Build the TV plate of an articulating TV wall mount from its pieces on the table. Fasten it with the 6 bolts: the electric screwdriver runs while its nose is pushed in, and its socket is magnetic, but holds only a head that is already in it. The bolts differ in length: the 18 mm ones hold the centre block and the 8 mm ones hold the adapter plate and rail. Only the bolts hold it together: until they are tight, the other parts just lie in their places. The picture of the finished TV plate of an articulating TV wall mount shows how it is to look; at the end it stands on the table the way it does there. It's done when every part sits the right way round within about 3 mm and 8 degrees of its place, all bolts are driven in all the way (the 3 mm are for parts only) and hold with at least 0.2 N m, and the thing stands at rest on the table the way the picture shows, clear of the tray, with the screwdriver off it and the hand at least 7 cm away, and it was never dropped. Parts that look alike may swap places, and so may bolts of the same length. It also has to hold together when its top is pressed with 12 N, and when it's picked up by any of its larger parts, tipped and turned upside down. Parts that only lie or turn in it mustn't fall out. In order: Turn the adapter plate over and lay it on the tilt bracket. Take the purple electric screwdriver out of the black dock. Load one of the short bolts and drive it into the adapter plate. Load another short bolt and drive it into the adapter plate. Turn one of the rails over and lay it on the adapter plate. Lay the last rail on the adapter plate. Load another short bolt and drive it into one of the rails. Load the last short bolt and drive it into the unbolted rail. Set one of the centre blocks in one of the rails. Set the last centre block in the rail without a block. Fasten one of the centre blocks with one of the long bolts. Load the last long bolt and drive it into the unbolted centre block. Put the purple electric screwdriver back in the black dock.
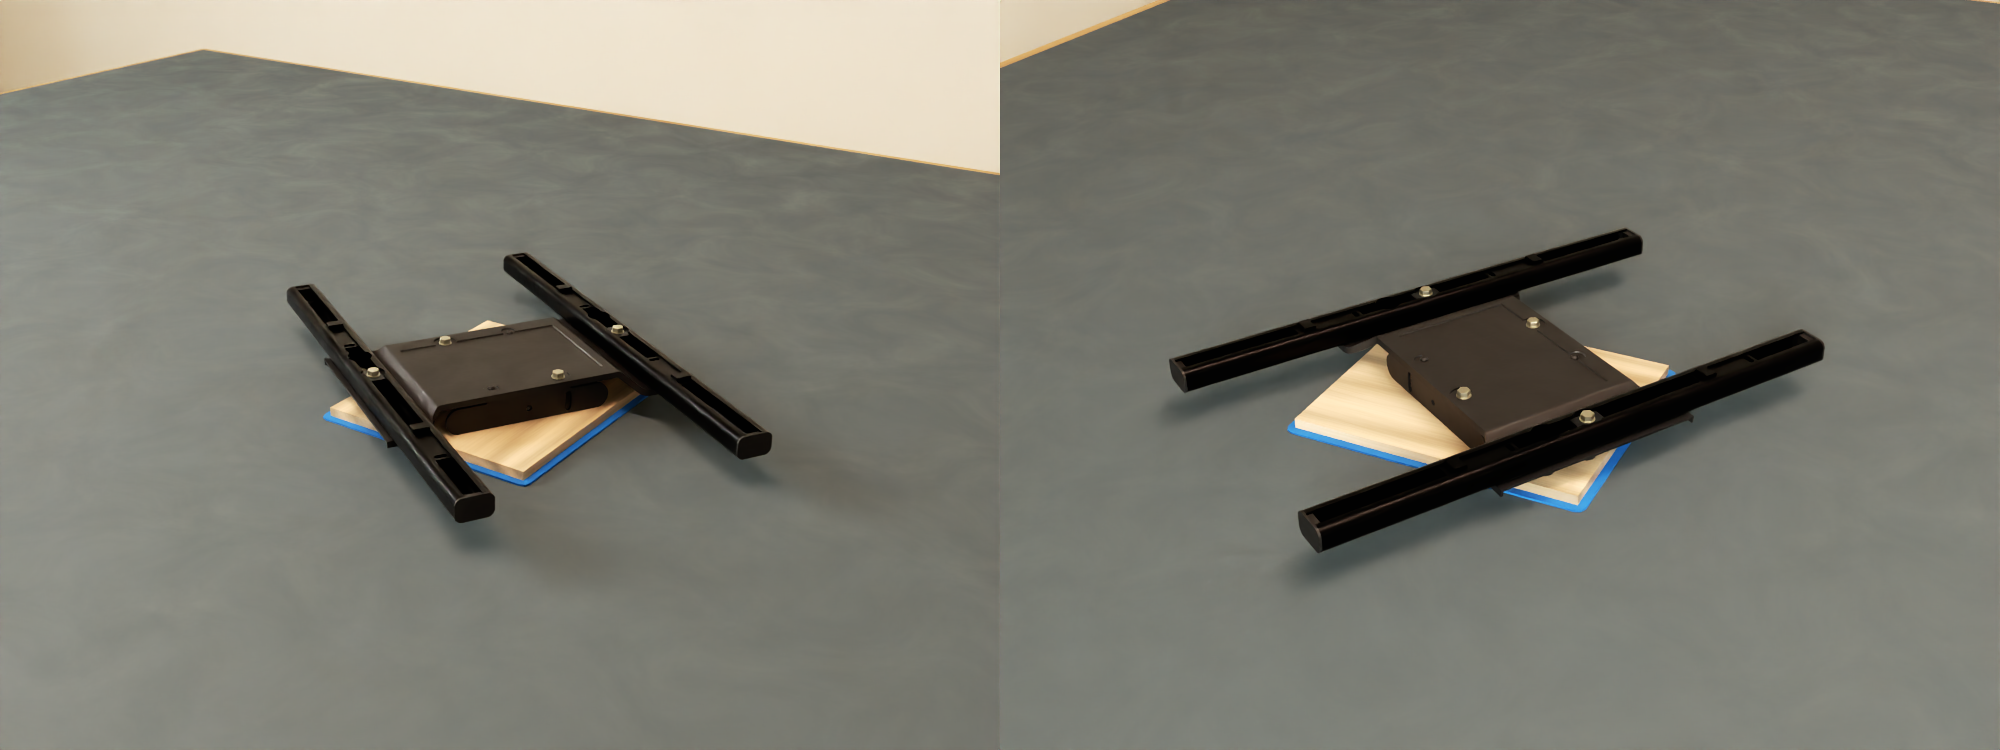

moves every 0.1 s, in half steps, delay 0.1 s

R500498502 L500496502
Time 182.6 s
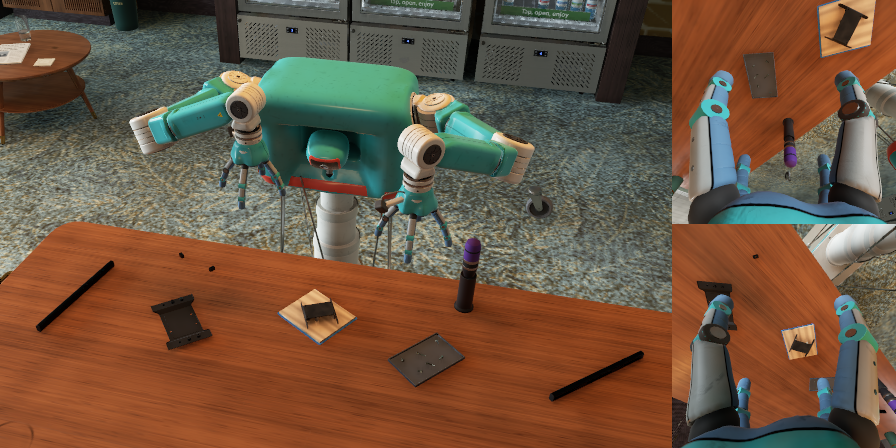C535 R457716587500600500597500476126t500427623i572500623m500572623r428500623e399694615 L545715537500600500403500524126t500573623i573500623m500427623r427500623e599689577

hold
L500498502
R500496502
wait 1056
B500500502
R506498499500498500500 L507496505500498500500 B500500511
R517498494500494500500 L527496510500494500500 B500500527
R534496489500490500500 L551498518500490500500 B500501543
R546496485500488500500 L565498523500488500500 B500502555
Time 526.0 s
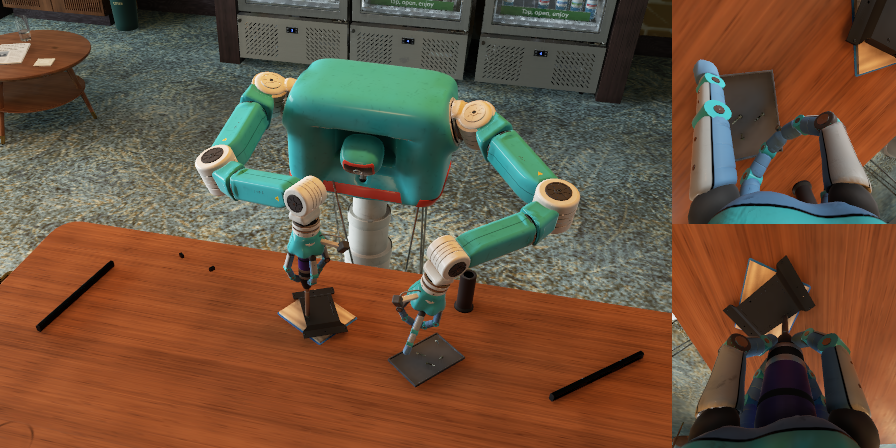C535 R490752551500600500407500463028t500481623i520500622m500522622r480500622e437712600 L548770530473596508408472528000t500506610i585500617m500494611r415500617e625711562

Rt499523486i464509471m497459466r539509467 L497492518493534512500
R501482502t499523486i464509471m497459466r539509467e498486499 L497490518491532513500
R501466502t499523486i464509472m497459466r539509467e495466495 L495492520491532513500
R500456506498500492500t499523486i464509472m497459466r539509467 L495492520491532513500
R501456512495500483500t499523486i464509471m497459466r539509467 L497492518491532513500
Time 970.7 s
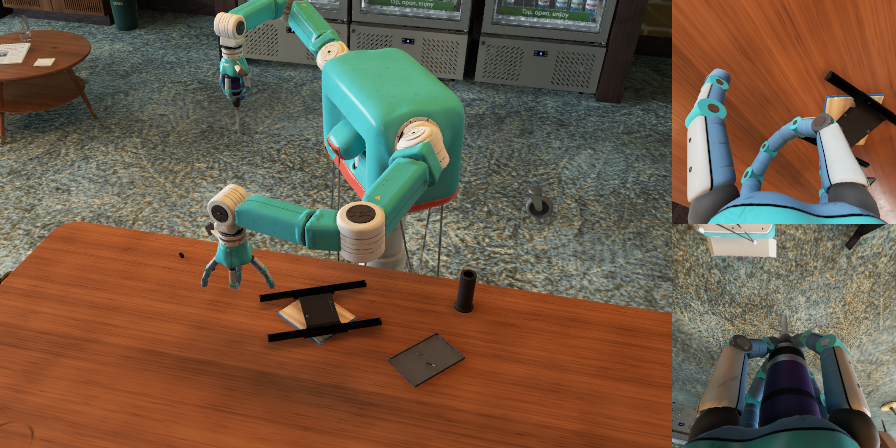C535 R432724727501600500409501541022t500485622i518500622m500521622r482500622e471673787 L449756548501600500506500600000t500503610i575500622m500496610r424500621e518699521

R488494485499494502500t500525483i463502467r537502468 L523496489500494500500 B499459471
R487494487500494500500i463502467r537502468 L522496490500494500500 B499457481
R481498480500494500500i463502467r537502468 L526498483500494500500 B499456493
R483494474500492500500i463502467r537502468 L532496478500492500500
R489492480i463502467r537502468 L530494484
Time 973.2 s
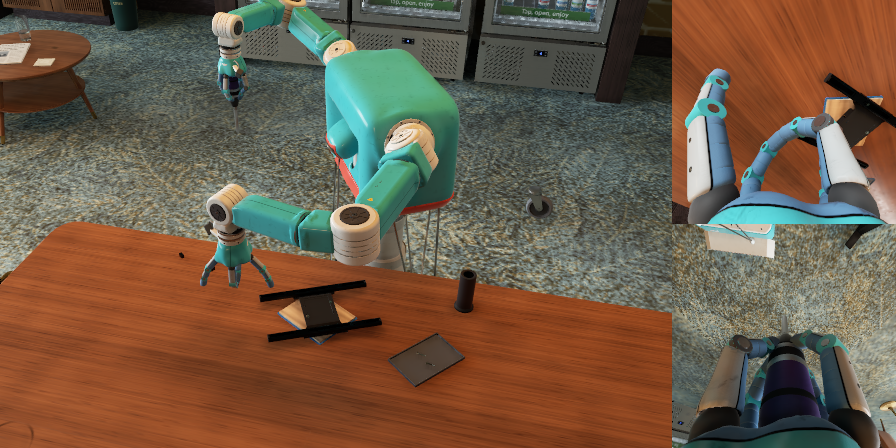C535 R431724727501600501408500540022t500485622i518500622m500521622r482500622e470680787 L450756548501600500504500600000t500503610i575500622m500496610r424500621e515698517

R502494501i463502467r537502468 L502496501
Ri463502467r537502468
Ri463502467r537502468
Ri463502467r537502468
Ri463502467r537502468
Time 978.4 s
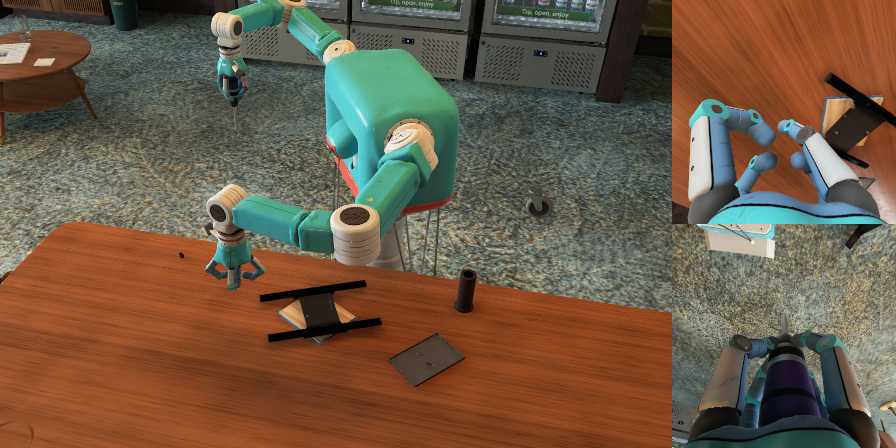C535 R430724727501600501408500540022t500485622i518500622m500521622r482500622e470680786 L450756548501600500504500600006t500500623i520500591m500481591r480500592e515698517

Ri463502466m501460467r537502468 L491502524500510500500
Ri463502467m501460467r537502469 L481506544500518500500
Ri463502467m501460467r537502469 L470510566500526500500
Ri463502467m501460467r537502469 L466512580500530500500
Ri463502467m501460467r537502468 L463512583499532502500
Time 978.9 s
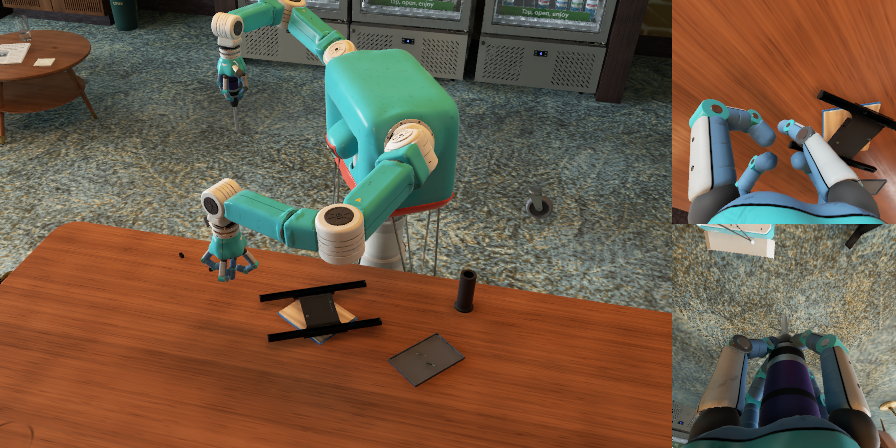C535 R430724727501600501408500540022t500485622i518500622m500521622r482500622e470680786 L445758557501600500518500598006t500500623i520500591m500481591r480500592e508700521

Ri463502467m501460467r537502468 L463514585499534502500
Rt500524484i463502467m501460467r537502469 L463514583500534500500
Ri463502467m501460467r537502469 L463514583502534501500
Ri463502467m501460467r537502469 L463514585501534502500
Ri463502467m501460467r537502469 L463514585499534502500
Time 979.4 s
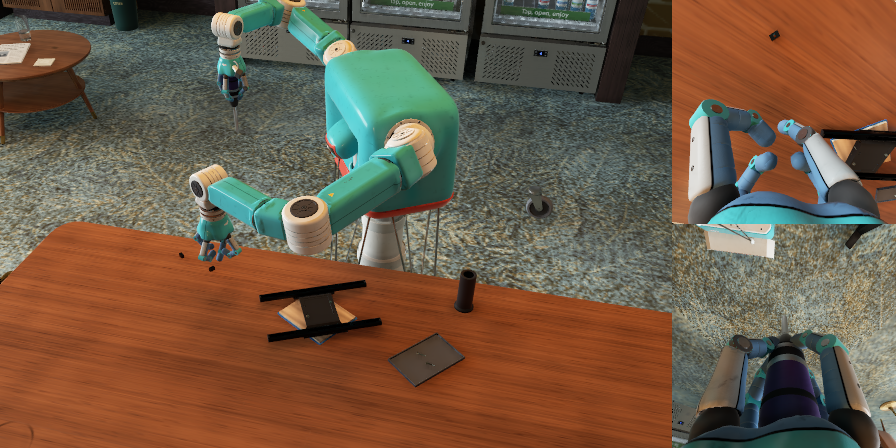C535 R430724727501600501408500540022t500485622i518500622m500521622r482500622e470680786 L435763580501600500548500588006t500500623i520500591m500481591r480500592e491705535

Ri463502467m501460467r537502469 L463514585500534500500
Ri463502467m501460467r537502469 L468522574500530500500
Ri463502467m501460467r537502469 L479536550499520502500
Ri463502467m501460467r537502469 L490546528501512502500
Ri463502467m501460467r537502469 L497540510
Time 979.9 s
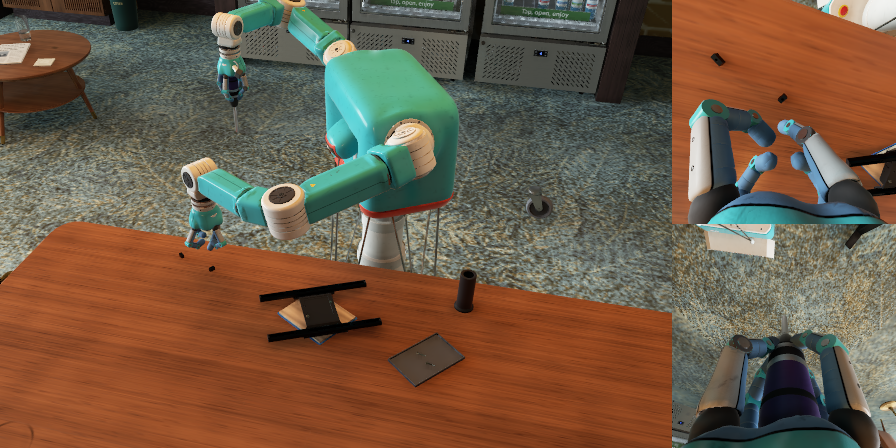C535 R430724727501600501408500540022t500485622i518500622m500521622r482500622e470680786 L425770600500600499570500571006t500500623i520500591m500481591r480500592e479709553

Ri463502467m501460467r537502469 L499526502
Ri463502467m501460467r537502469 L502510501
Ri463502467m501460467r537502469
Ri463502467m501460467r537502469
Ri463502467m501460467r537502469
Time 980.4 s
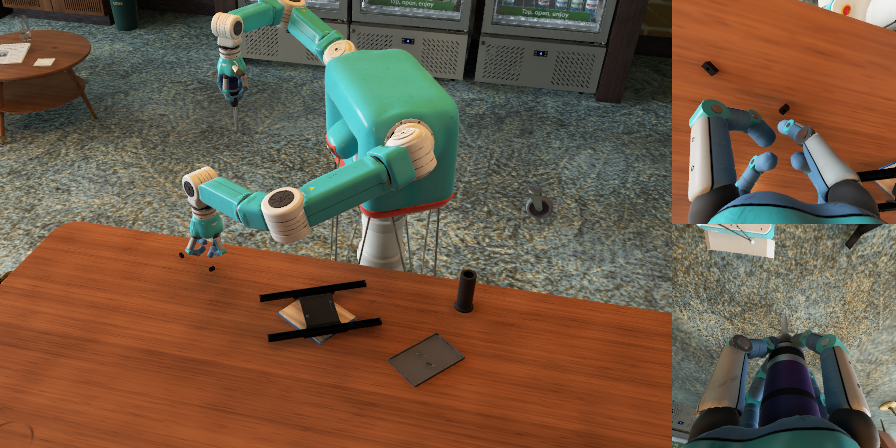C535 R430724727501600501408500540022t500485622i518500622m500521622r482500622e470680786 L425777602500600500572500570006t500500623i520500591m500481591r480500592e479713554

Ri463502467m501460467r537502469
Ri463502467m501460467r537502469
Ri463502467m501460467r537502469
Ri463502467m501460467r537502469
Ri463502467m501460467r537502469
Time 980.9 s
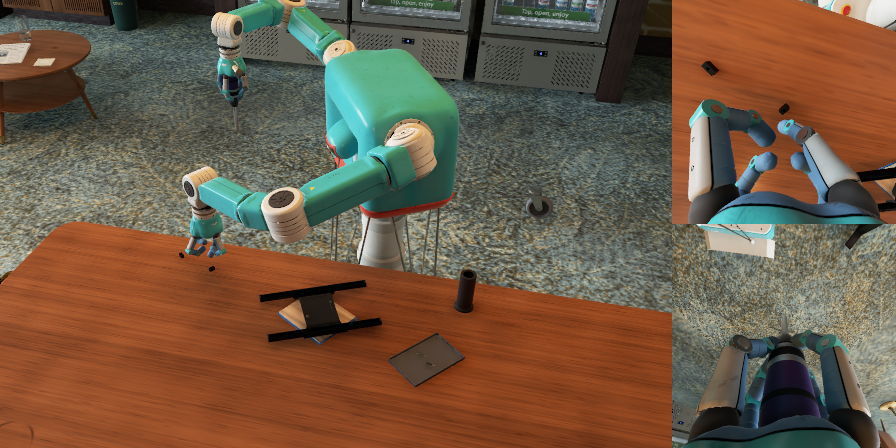C535 R430724727501600501408500540022t500485622i518500622m500521622r482500622e470680786 L425777602500600500571500570006t500500623i520500591m500481591r480500592e479713554

Ri463502467m501460467r537502469
Ri463502467m501460467r537502469
Ri463502467m501460467r537502469
Ri463502467m501460467r537502469
Ri463502467m501460467r537502469
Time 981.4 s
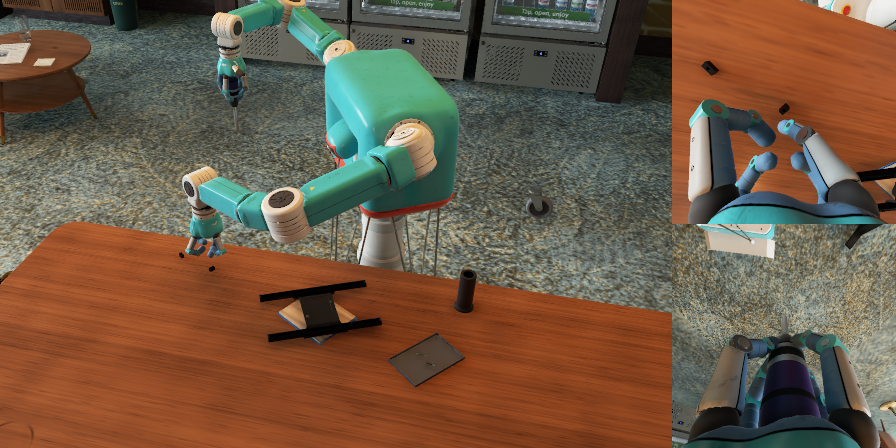C535 R430724727501600501408500540022t500485622i518500622m500521622r482500622e470680786 L425777602500600500571500570006t500500623i520500591m500481591r480500592e479713554

Ri463502467m501460467r537502469
Ri463502467m501460467r537502469
Ri463502467m501460467r537502469
Ri463502467m501460467r537502469
Ri463502466m501460466r537502468
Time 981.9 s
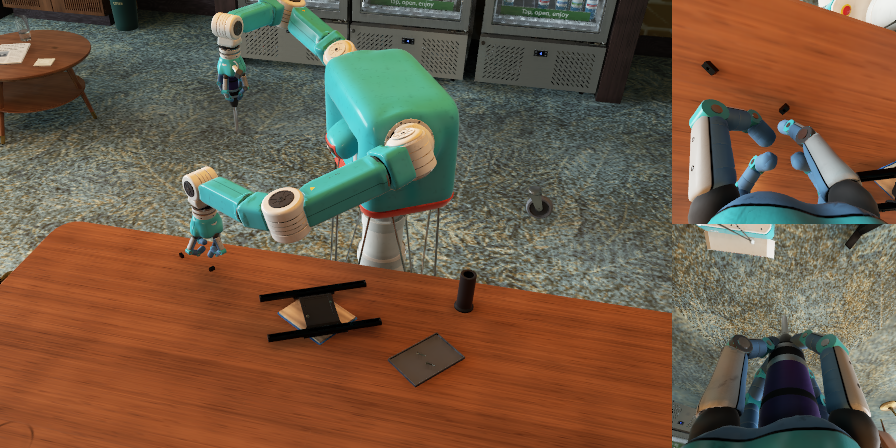C535 R430724727501600501408500540022t500485622i518500622m500521622r482500622e470680786 L425777602500600500571500570006t500500623i520500591m500481591r480500592e479713554

Ri463502466m501460466r537502468
Ri463502466m501460466r537502468
Ri463502466m501460466r537502468
Ri463502466m501460466r537502468
Ri463502466m501460466r537502468
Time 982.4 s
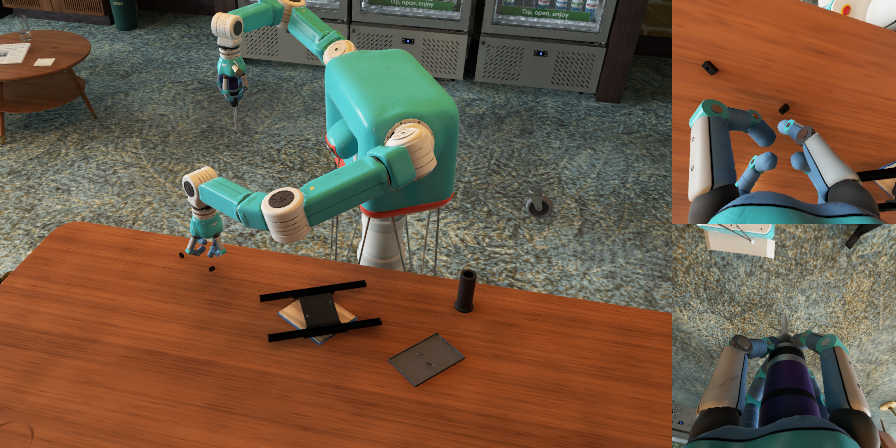C535 R430724727501600501408500540022t500485622i518500622m500521622r482500622e470680786 L425777602500600500571500570006t500500623i520500591m500481591r480500592e479713554

Ri463502466m501460466r537502468
Ri463502466m501460466r537502468
Ri463502466m501460466r537503468
Ri463502466m501460466r537503468
Ri463502466m501460466r537503468
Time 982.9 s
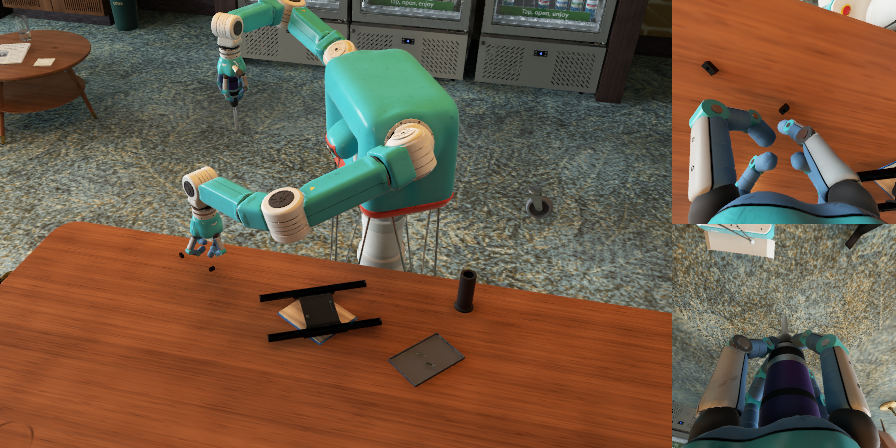C535 R430724727501600501408500540022t500485622i518500622m500521622r482500622e470680786 L425777602500600500571500570006t500500623i520500591m500481591r480500592e479713554

Ri463502466m501460466r537503468 L502504499
Ri463502466m501460466r537503468 L505518497498498499500
Ri463502466m501460466r537503468 L507528498
Ri463502466m501460466r537503468 L504528499500498500500
Ri463502466m501460466r537503468 L502520499
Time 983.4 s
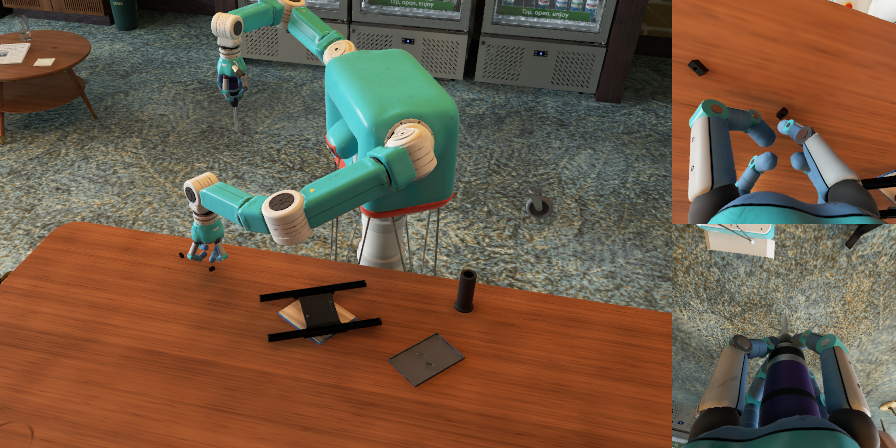C535 R430724727501600501408500540022t500485622i518500622m500521622r482500622e470680786 L425782601500600500571500571006t500500623i520500591m500481591r480500592e480715555

Ri463502466m501460466r537503468 L502508499
Ri463502466m501460466r537503468
Ri463502466m501460466r537503468
Ri462502466m501460466r537503468
Ri462502466m501460466r537503468
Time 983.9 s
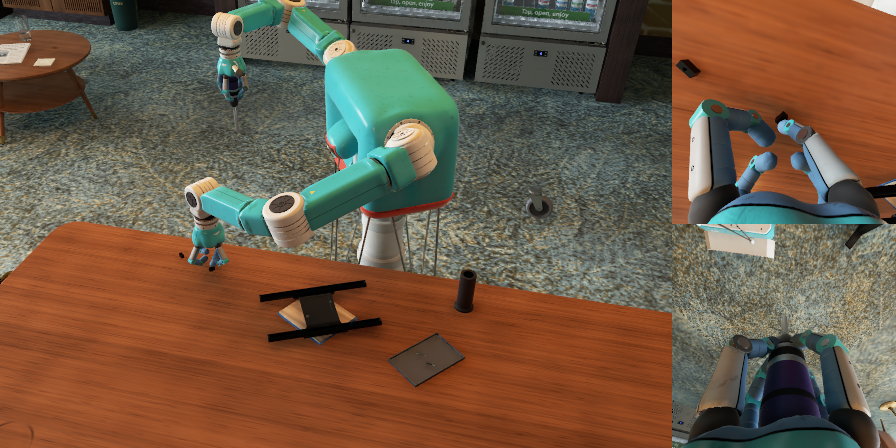C535 R430724727501600501408500540022t500485622i518500622m500521622r482500622e470680786 L426784601500600500570500571006t500500623i520500591m500481591r480500592e480716555

Ri462502466m501460466r537503468
Ri463502466m501460466r537503468
Ri462502466m501460466r537503468
Ri462502466m501460466r537503468
Ri462502466m501460466r537503468 L502500501
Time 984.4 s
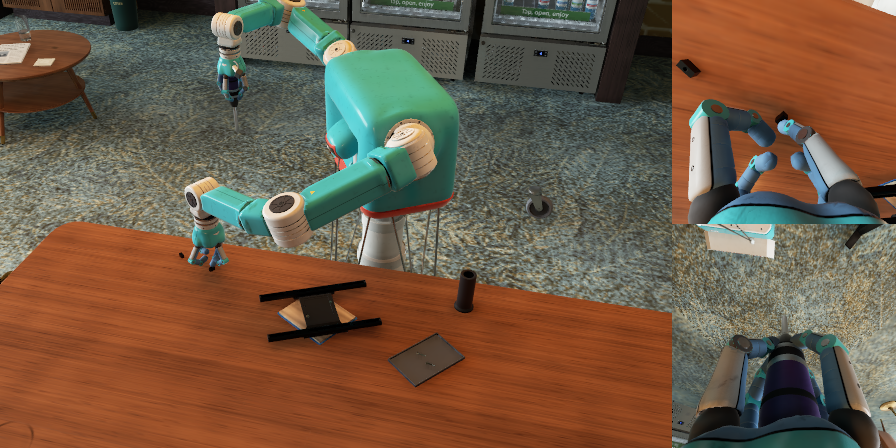C535 R430724727501600501408500540022t500485622i518500622m500521622r482500622e470680786 L425784601500600500570500571006t500500623i520500591m500481591r480500592e480716555

Ri462502466m501460466r537503468 L502502501
Ri462502466m501460466r537503468 L502502501
Ri462502466m501460466r537503468 L502500501
Ri462502466m501460466r537503468 L502502501
Ri462502466m501460466r537503468 L502502501
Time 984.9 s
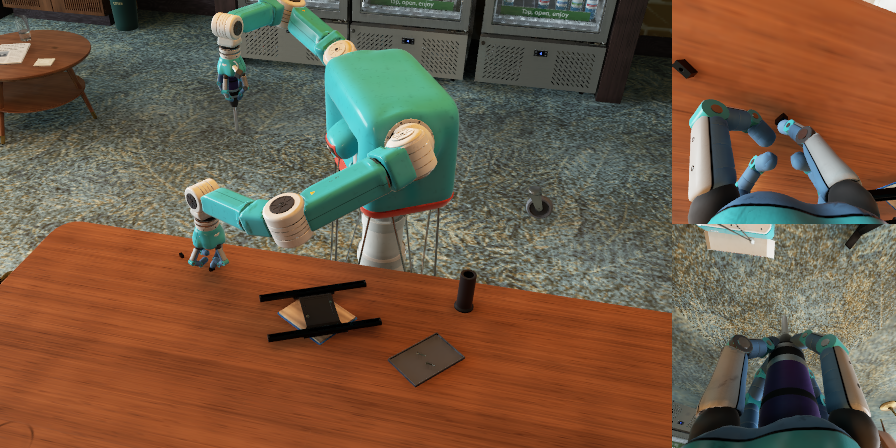C535 R430724727501600501408500540022t500485622i518500622m500521622r482500622e470680786 L426785601500600500570500571006t500500623i520500591m500481591r480500592e480717555

Ri462502466m501460466r537503468 L502496501
Ri462502466m501460466r537503468
Ri462502466m501460466r537503468
Ri462502466m501460466r537503468
Ri462502466m501460466r537503468
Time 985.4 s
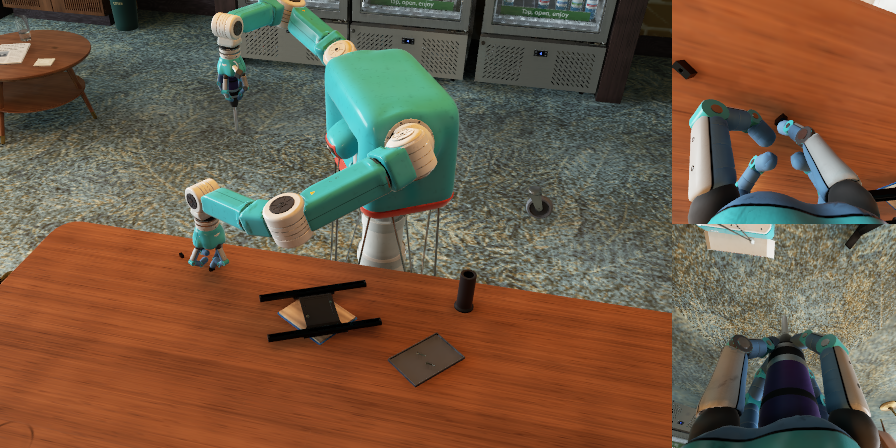C535 R430724727501600501408500540022t500485622i518500622m500521622r482500622e470680786 L426785601500600500570500571005t500499623i520500591m500481591r480500592e480717555

Ri462502466m501460466r537503468
Ri462502466m501460466r537503468
Ri462502466m501460466r537503468
Ri462502466m501460466r537503468 Lt500501500
Ri462502466m501460466r537503468
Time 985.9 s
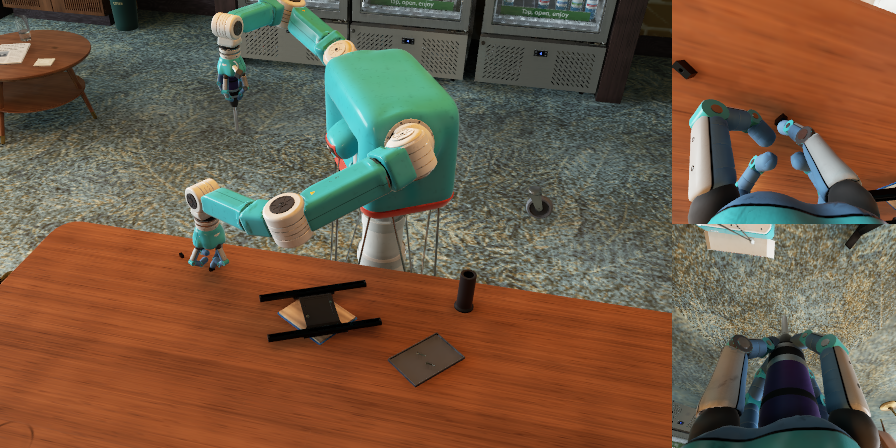C535 R430724727501600501408500540022t500485622i518500622m500521622r482500622e470680786 L426785601500600500570500571006t500499623i520500591m500481591r480500592e480717555

Ri462502466m501460466r537503468 L500498500
Ri462503466m501460466r537503468
Ri462503466m501460466r537503468 L502500501
Ri462503466m501460466r537503468 L505500497
Ri462503466m501460466r537503468 L506500495
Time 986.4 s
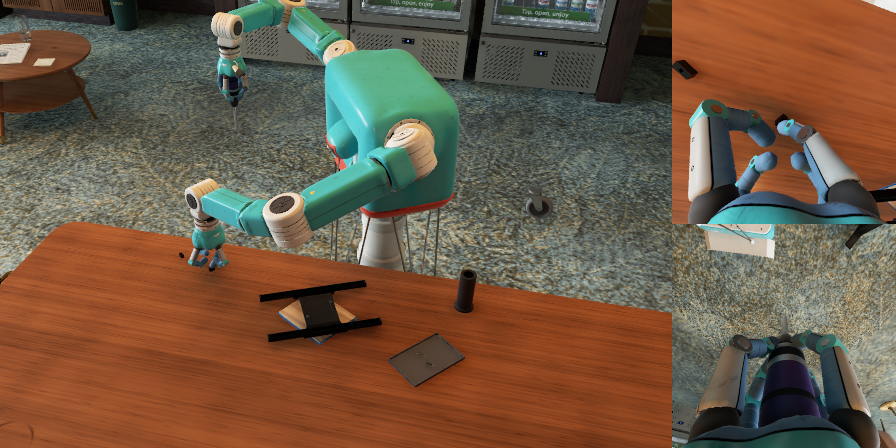C535 R430724727501600501408500540022t500485622i518500622m500521622r482500622e470680786 L426785601500600500570500571005t500499622i520500591m500481591r480500592e480717556

Ri462503466m501460466r537503469 L506500493t500501501
Ri462503466m501460466r537503469 L506502493
Ri462503466m501460466r537503469 L506502493
Ri462503466m501460466r537503469 L506502493t500502502
Ri462503466m501460466r537503469 L508502494
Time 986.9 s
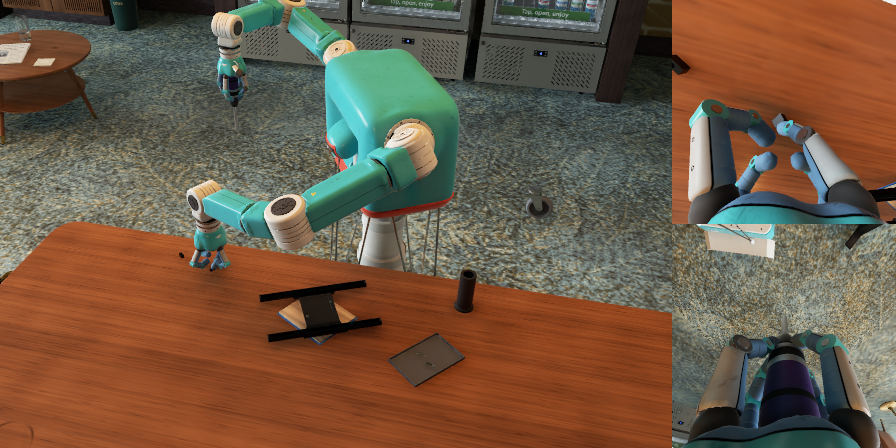C535 R430724727501600501408500540022t500485622i518500622m500521622r482500622e470680786 L427786600500600500570500571005t500499622i520500591m500481591r480500592e481717554

Ri462503466m501460466r537503469 L508502494t500503502
Ri462503466m501460466r537503469 L507500496
Ri462503466m501460466r537503469 L506490495t500501500
Rt500523485i462503466m501460466r537503469 L506478495t500499499
Ri462503466m501460466r537503469 L502466499
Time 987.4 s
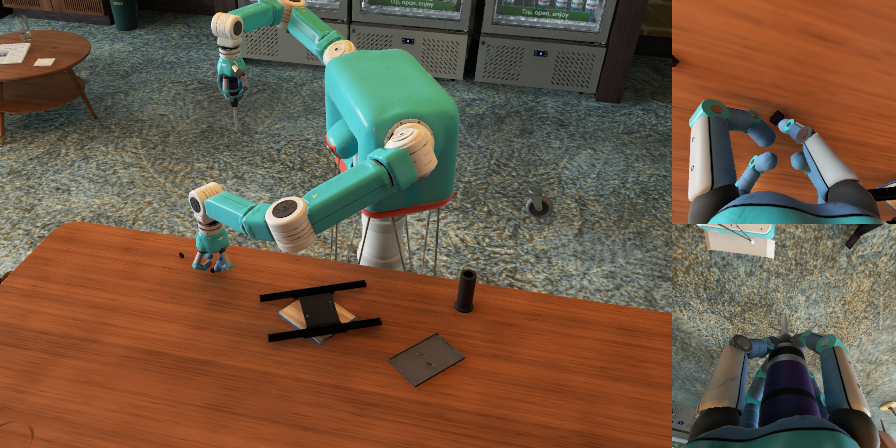C535 R430724727501600501408500540022t500485622i518500622m500520622r482500622e470680786 L428785598500600500570500571007t500501624i520500591m500481591r480500592e482717552

Ri462503466m501460466r537503469 L496458507
Ri462503466m501460466r537503469 L493458510
Ri462503466m501460466r537503469 L493466508
Ri462503466m501460466r537503469 L497480503
Ri462503466m501460466r537503469 L499490502
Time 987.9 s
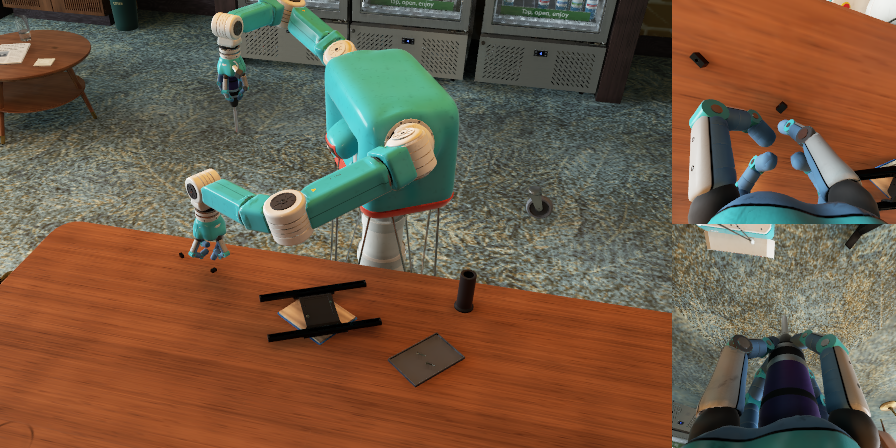C535 R430724727501600501408500540022t500485622i518500622m500520622r482500622e470680786 L427777600500600500570500571006t500500623i520500591m500481591r480500592e481713552

Ri462503466m501460466r537503469
Ri462503466m501460466r537503469
Ri462503466m501460466r537503469
Ri462503466m501460466r537503469
Ri462503466m501460466r537503469
Ri462503466m501460466r537503469
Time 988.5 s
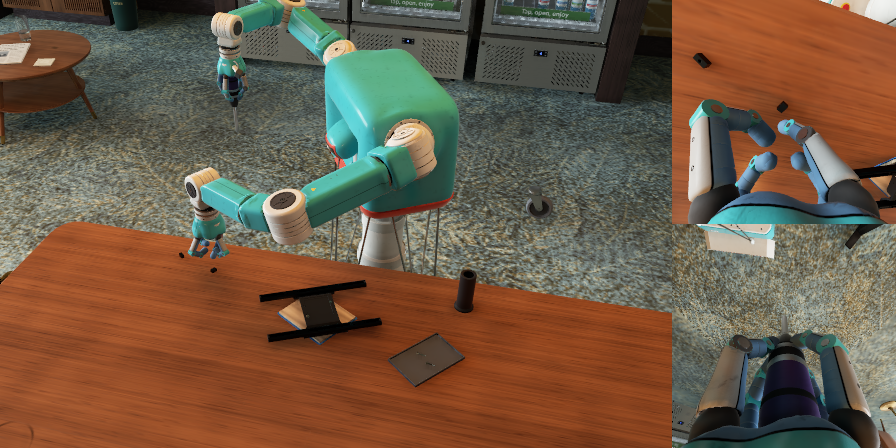C535 R430724727501600501408500540022t500485622i518500622m500520622r482500622e470680786 L427776600500600500570500571006t500500623i520500591m500481591r480500592e480712552

Ri462503466m501460466r537503469
Ri462503466m501460466r537503469
Ri462503466m501460466r537503469
Ri462503466m501460466r537503469
Ri462503466m501460466r537503469
Ri462503466m501460466r537503469
Ri462503466m501460466r537503469
Ri462503466m501460466r537503469
Ri462503466m501460466r537503469
Ri462503466m501460466r537503469
Ri462503466m501460466r537503469
Ri462503466m501460466r537503469
Ri462503466m501460466r537503469
Ri462503466m501460466r537503469
Ri462503466m501460466r537503469
Ri462503466m501460466r537503469
Ri462503466m501460466r537503469
Ri462503466m501460466r537503469
Ri462503466m501460466r537503469
Ri462503466m501460466r537503469
Ri462503466m501460466r537503469
Ri462503466m501460466r537503469
Ri462503466m501460466r537503469 L502508501500496500500
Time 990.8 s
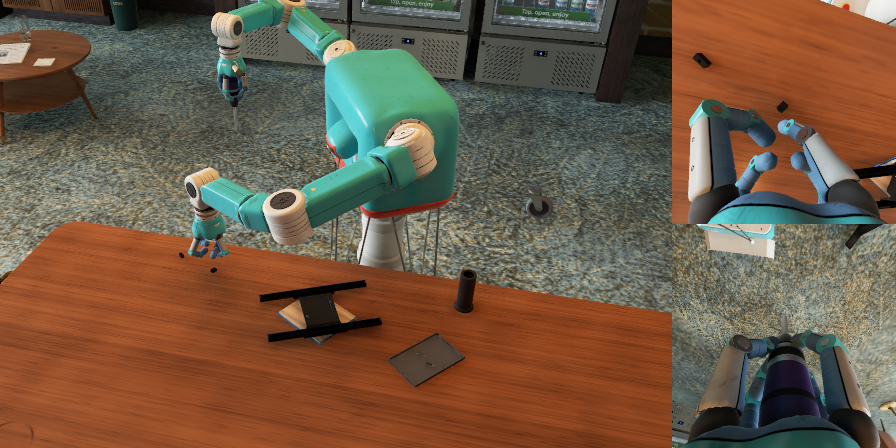C535 R430724727501600501408500540022t500485622i518500622m500520622r482500622e470680786 L427776600500600500570500571006t500500623i520500591m500481591r480500592e480712552

Ri462503466m501460466r537503469 L502524501500492500500
Ri462503466m501460466r537503469 L502532501500494500500
Ri462503466m501460466r537503469 L500530500500496500500
Ri462503466m501460466r537503469 L502520501
Ri462503466m501460466r537503469
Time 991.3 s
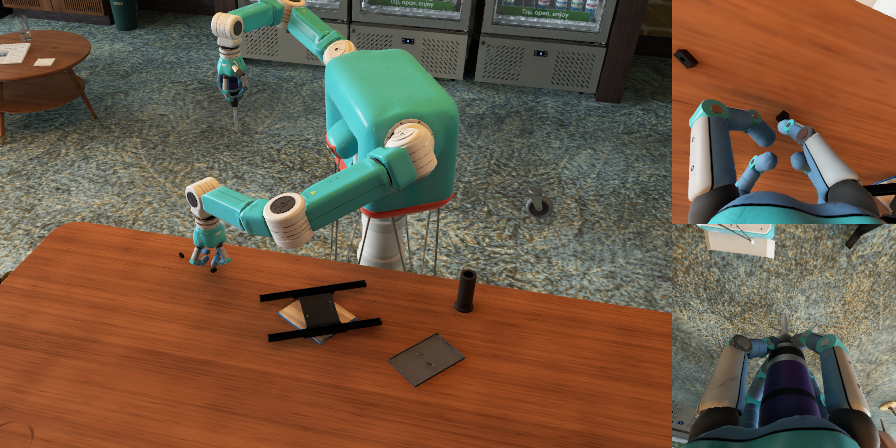C535 R430724727501600501408500540022t500485622i518500622m500520622r482500622e470680786 L426784600501600500567500574006t500500623i520500591m500481591r480500592e481716554

Ri462503466m501460466r537503469
Ri462503466m501460466r537503469
Ri462503466m501460466r537503469
Ri462503466m501460466r537503469
Ri462503466m501460466r537503469
Ri462503466m501460466r537503469
Ri462503466m501460466r537503469
Ri462503466m501460466r537503469 L500498500
Ri462503466m501460466r537503469 L500500500
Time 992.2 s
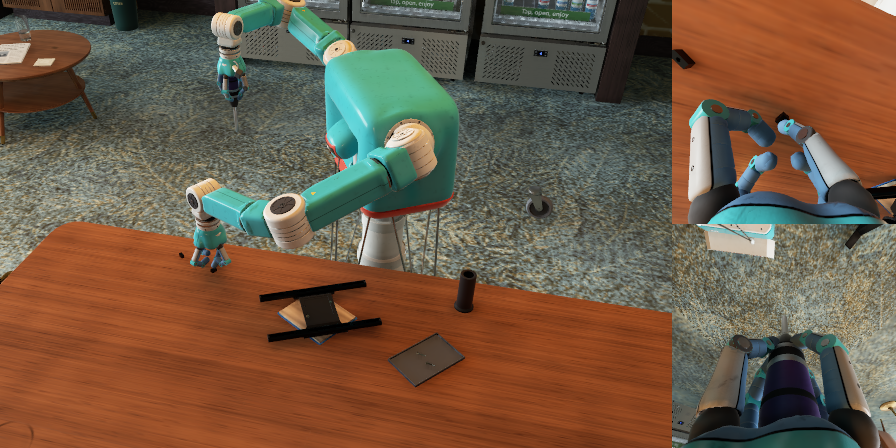C535 R430724727501600501408500540022t500485622i518500622m500520622r482500622e470680786 L427784600501600500567500574006t500500623i520500591m500481591r480500592e481716554

Ri462503466m501460466r537503469 L502502501
Ri462503466m501460466r537503469 L504502501
Ri462503466m501460466r537503469 L502502501
Ri462503466m501460466r537503469 L502502501
Ri462503466m501460466r537503469 L502496501
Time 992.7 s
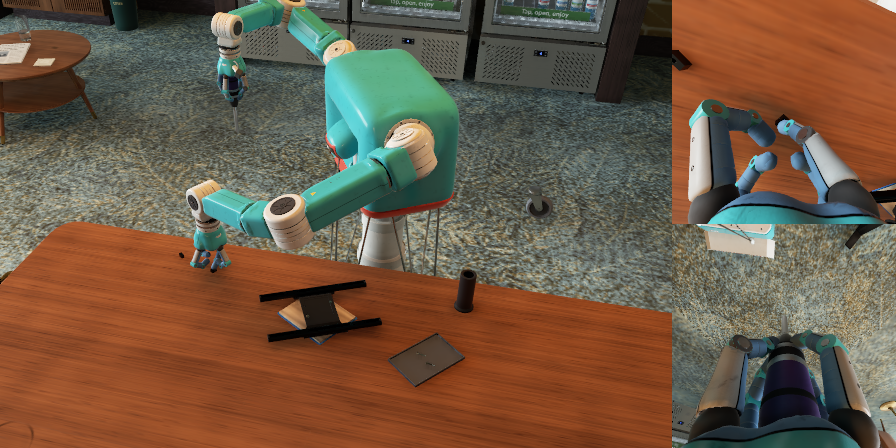C535 R430724727501600501408500540022t500485622i518500622m500520622r482500622e470680786 L426786600501600500567500574006t500500623i520500591m500481591r480500592e481717554

Ri462503466m501460466r537503469
Ri462503466m501460466r537503469
Ri462503466m501460466r537503469
Ri462503465m501460465r537503468
Ri462503465m501460465r537503468
Ri462503465m501460465r537503468
Ri462503466m501460466r537503469
Ri462503466m501460466r537503469
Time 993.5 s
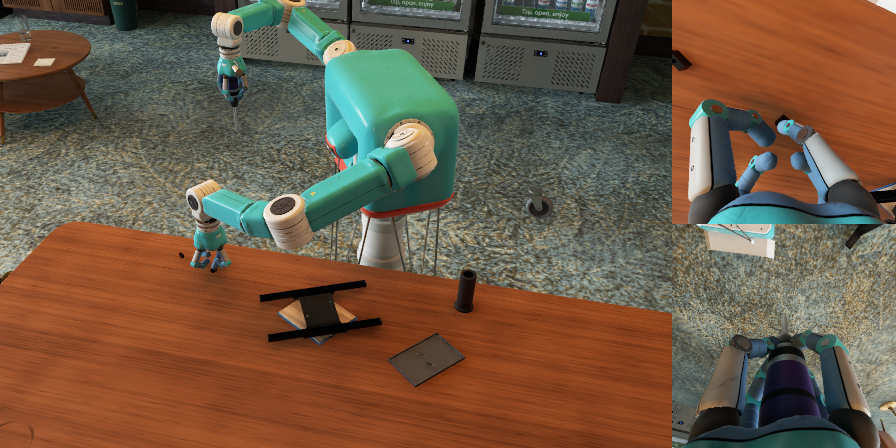C535 R430724727501600501408500540022t500485622i518500622m500520622r482500622e470680786 L427786600501600500567500574006t500500623i520500591m500481591r480500592e481717554

Ri462503465m501460465r537503468
Ri462503465m501460465r537503468
Ri462503465m501460465r537503468 L502500499
Ri462503465m501460465r537503468 L502502499
Ri462503465m501460465r537503468 L503504497
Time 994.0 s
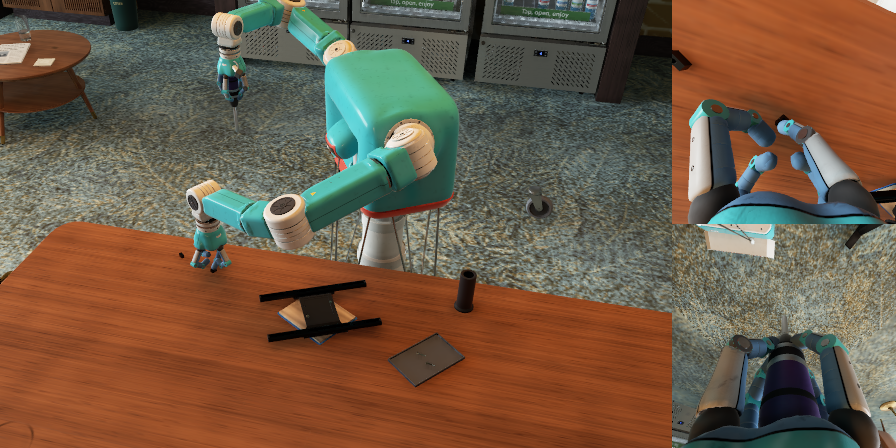C535 R430724727501600501408500540022t500485622i518500622m500520622r482500622e470680786 L427786600500600500567500574006t500500623i520500591m500481591r480500592e481717554

Ri462503465m501460465r537503468 L504504495
Ri462503465m501460465r537503468 L506504493
Ri462503465m501460465r537503468 L509504492t500502501
Ri462503465m501460465r537503468 L509504492
Ri462503465m501460465r537503468 L509504492t500503502
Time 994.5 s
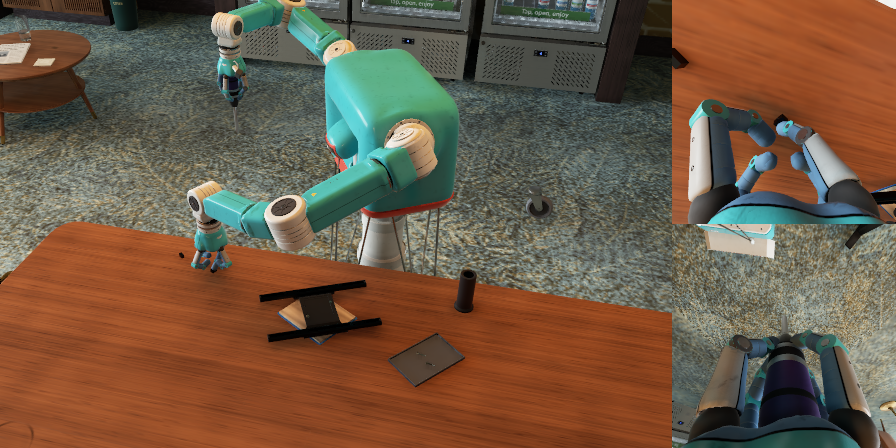C535 R430724727501600501408500540022t500485622i518500622m500520622r482500622e470680786 L427786600500600500567500574004t500498622i520500591m500481591r480500592e481717553

Ri462503465m501460465r537503468 L509504492
Ri462503465m501460465r537503468 L509504492t500504503
Ri462503465m501460465r537503469 L509504492
Ri462503465m501460465r537503469 L508504494t500505503
Ri462503465m501460465r537503468 L507500496t500502501
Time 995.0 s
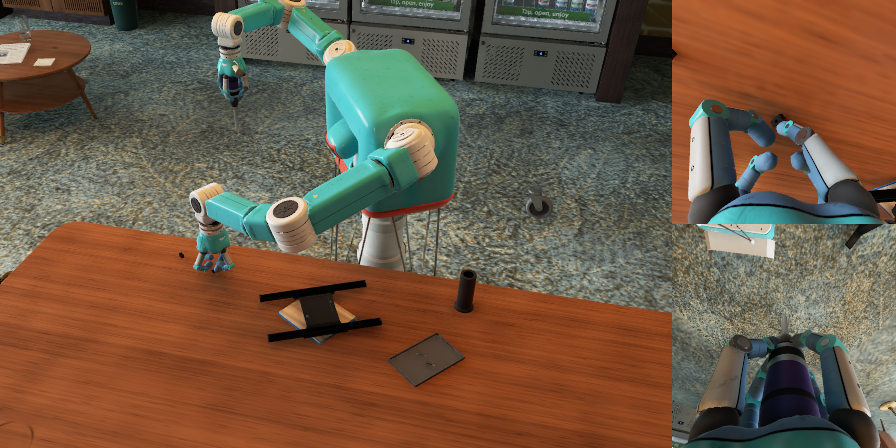C535 R430724727501600501408500540022t500485622i518500622m500520622r482500622e470680786 L429786598500600500567500574006t500500624i520500591m500481591r480500592e482717552

Ri462503465m501460465r537503468 L507494496t500499499
Ri462503465m501460465r537503468 L507486496
Ri462503465m501460465r537503469 L506476495
Ri462503465m501460465r537503469 L500464500
Ri462503465m501460465r537503469 L494456507
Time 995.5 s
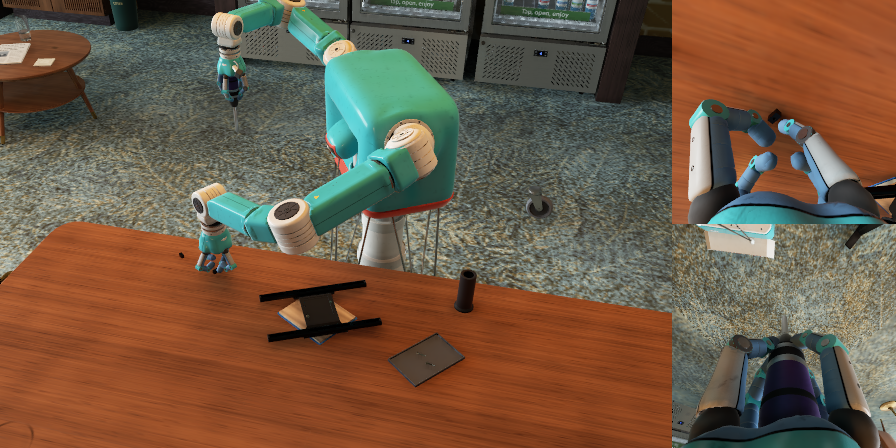C535 R430724727501600501408500540022t500485622i518500622m500520622r482500622e470680786 L430785597500600500567500574007t500501624i520500591m500481591r480500592e483716549

Ri462503465m501460465r537503468 L493460510
R502496501i462503465m501460465r537503468 L493470508
Ri462503465m501460465r537503469 L497482503
Ri462503465m501460465r537503469
Ri462503465m501460465r537503469 L502496501
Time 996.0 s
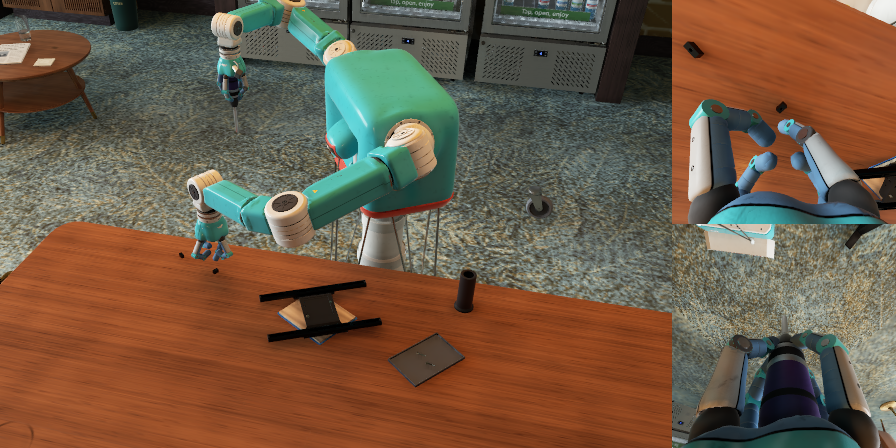C535 R430724727501600501408500540022t500485622i518500622m500520622r482500622e470680786 L428777598500600500567500574006t500500623i520500591m500481591r480500592e481712550

Ri462503465m501460465r537503468
Ri462503465m501460465r537503468
Ri462503465m501460465r537503469
Ri462503465m501460465r537503469
Ri462503465m501460465r537503469
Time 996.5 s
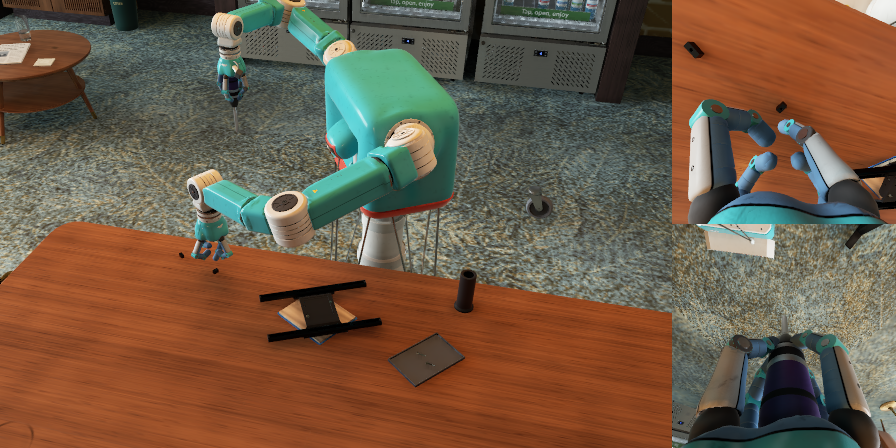C535 R430724727501600501408500540022t500485622i518500622m500520622r482500622e470680786 L428777598501600500567500574006t500500623i520500591m500481591r480500592e481712550

Ri462503465m501460465r537503468
Ri462503465m501460465r537503468
Ri462503465m501460465r537503469
Ri462503465m501460465r537503469
Ri462503465m501460465r537503469
